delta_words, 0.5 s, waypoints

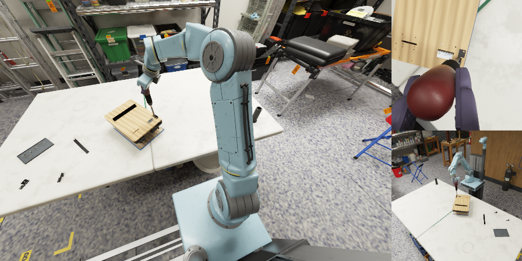R -238 367 563, -46 88 11, 23 0 97, 34. Base. Camera 674, 0 78 62, 100 0 0

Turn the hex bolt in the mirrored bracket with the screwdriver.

R right 0 tipaway 1 tipright 1 close 8
